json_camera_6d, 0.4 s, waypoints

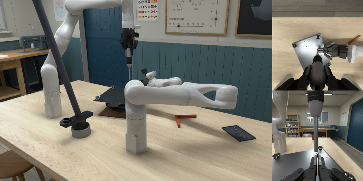R -20 -51 1477, -79 -9 61, 61 -26 75, 2. L -45 -242 1425, 2 95 31, 79 17 -58, 31. Camera 599, -2 -95 -31
{"right": {"position": [-0.020, -0.051, 1.477], "rotation": [-0.095, -0.960, -0.263, 0.609, -0.265, 0.747], "gripper": 0.002}, "left": {"position": [-0.045, -0.242, 1.425], "rotation": [0.607, -0.259, 0.751, 0.794, 0.172, -0.583], "gripper": 0.031}}

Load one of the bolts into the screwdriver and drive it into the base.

{"right": {"position": [-0.020, -0.052, 1.477], "rotation": [-0.095, -0.960, -0.263, 0.609, -0.265, 0.748], "gripper": 0.001}, "left": {"position": [-0.041, -0.238, 1.429], "rotation": [0.607, -0.259, 0.751, 0.794, 0.167, -0.585], "gripper": 0.021}}
